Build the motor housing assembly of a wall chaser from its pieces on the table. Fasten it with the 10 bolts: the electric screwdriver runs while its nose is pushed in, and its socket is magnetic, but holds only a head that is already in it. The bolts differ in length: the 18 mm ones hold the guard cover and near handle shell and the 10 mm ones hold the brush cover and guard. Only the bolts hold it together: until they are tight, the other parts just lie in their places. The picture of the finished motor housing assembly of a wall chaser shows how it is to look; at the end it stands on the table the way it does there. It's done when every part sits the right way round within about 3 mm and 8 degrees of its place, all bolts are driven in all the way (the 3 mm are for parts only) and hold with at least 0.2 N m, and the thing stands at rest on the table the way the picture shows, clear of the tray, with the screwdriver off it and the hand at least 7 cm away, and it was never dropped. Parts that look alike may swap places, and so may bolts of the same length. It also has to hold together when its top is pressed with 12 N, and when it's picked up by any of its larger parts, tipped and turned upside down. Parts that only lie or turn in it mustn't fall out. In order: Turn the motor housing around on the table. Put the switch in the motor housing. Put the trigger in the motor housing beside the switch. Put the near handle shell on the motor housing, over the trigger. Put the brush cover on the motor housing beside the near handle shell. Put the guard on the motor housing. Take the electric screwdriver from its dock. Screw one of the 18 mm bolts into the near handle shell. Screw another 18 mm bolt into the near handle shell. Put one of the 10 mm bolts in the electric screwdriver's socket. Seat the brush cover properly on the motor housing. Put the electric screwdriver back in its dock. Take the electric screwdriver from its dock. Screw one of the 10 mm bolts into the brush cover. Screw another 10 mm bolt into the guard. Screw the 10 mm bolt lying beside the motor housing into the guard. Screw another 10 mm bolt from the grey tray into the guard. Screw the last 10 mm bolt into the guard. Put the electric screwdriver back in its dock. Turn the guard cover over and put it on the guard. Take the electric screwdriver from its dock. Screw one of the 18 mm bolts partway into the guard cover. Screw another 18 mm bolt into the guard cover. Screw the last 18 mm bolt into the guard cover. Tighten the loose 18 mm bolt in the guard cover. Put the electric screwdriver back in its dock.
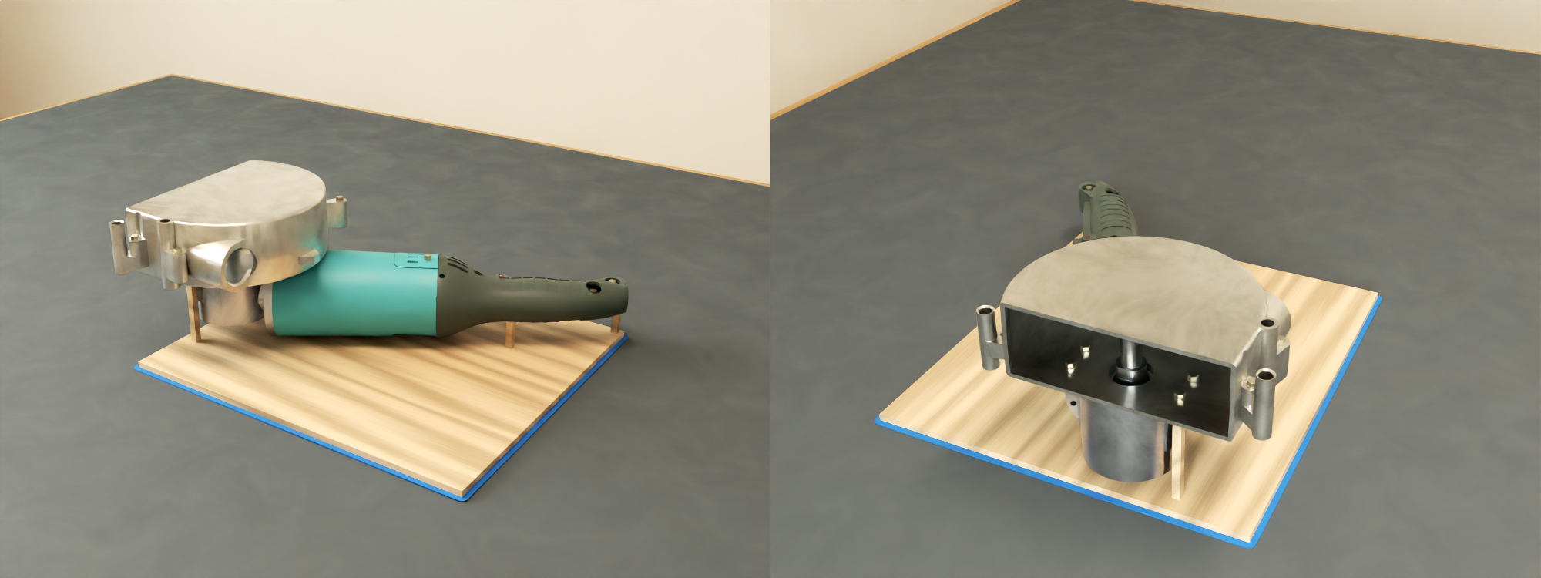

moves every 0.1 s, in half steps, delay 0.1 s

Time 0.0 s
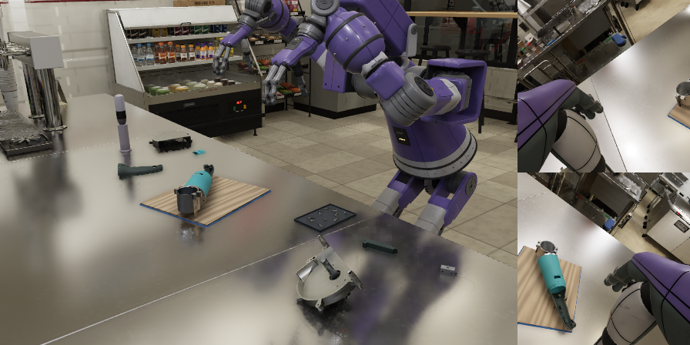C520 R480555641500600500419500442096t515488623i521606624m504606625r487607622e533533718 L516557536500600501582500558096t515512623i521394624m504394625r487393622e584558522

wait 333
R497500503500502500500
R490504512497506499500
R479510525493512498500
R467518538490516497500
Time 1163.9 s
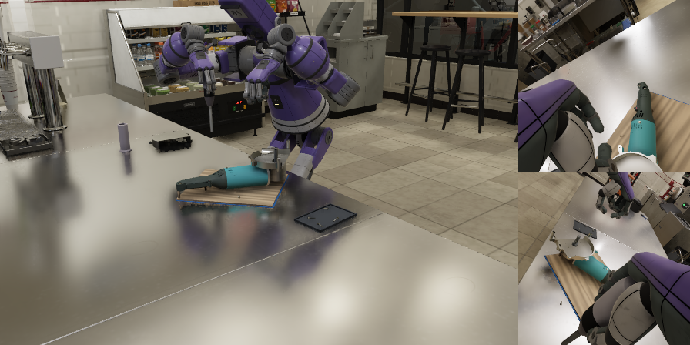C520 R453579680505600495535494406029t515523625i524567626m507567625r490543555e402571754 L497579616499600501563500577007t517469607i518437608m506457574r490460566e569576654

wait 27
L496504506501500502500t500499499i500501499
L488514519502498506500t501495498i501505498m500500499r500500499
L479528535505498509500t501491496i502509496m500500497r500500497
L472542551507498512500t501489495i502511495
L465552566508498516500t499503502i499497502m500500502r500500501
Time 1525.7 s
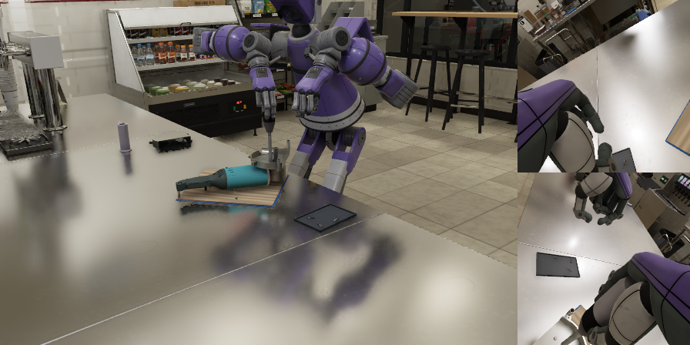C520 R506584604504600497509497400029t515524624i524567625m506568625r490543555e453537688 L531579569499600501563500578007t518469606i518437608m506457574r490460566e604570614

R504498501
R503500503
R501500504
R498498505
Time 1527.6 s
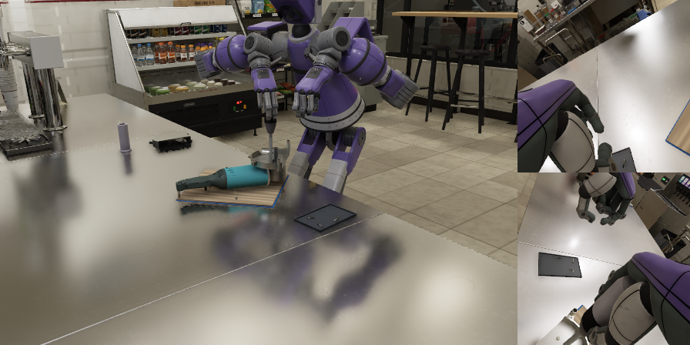C520 R506584604505600497509497400029t515524624i524567625m506568625r490543555e454556686 L531579569499600501563500578007t518469606i518437608m506457574r490460566e604570614

hold
hold
hold
hold
hold
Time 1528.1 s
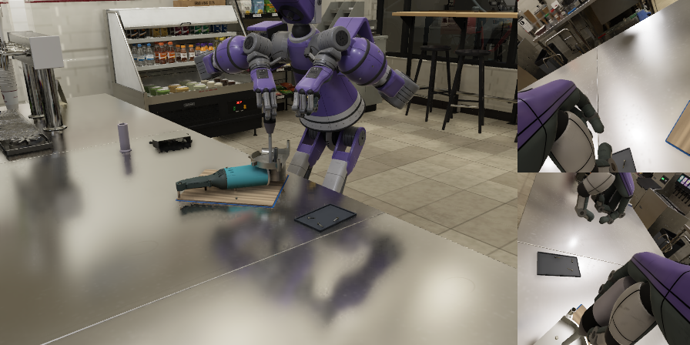C520 R506584605504600497509497400029t515524624i524567625m506568625r490543555e455557686 L531579569499600501563500578007t518469606i518437608m506457574r490460566e604570614

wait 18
Rt502529491
hold
hold
hold
Rt502529490
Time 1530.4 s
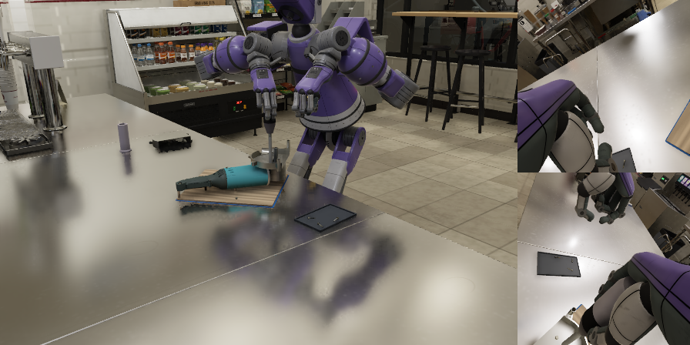C520 R506584605504600497509497400029t515523625i524567625m506568625r490543555e455557686 L531579569499600501563500578007t518469606i518437608m506457574r490460566e604570614

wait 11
Rt503529490
hold
hold
hold
hold
hold
hold
hold
hold
hold
R500502500
R500506500
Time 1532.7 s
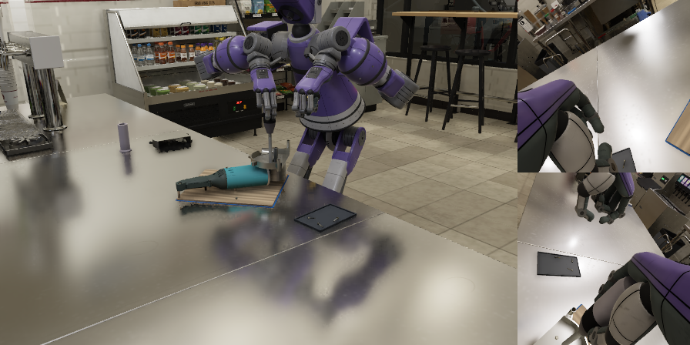C520 R506584605504600497509496400029t515523624i524567625m506568625r490543555e455557686 L531579569499600501563500578007t518469606i518437608m506457574r490460566e604570614

R500512500
R500514500
hold
Rt503529491
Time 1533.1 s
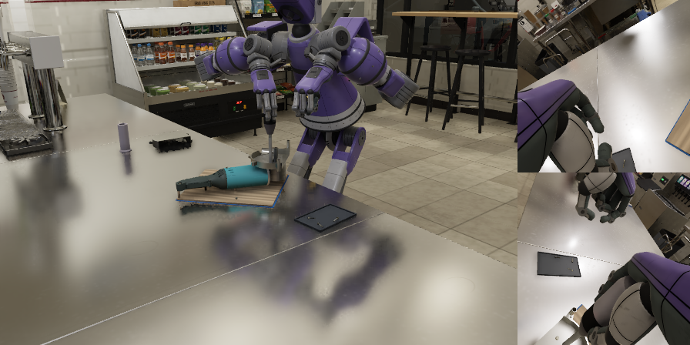C520 R507585604504600496509496401029t515524624i524567625m506568625r490543555e455558686 L531579569499600501563500578007t518469606i518437608m506457574r490460566e604570614

R498510501
R498512501
hold
R501512502
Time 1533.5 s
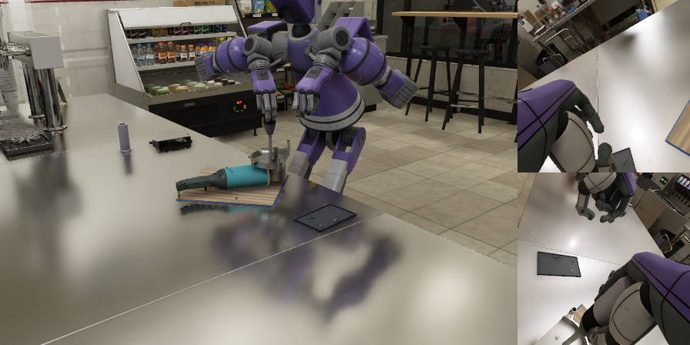C520 R506586604504600496509496401029t515524624i524567625m506568625r490543555e455558686 L531579569499600501563500578007t518469606i518437608m506457574r490460566e604570614

hold
hold
R498512501
hold
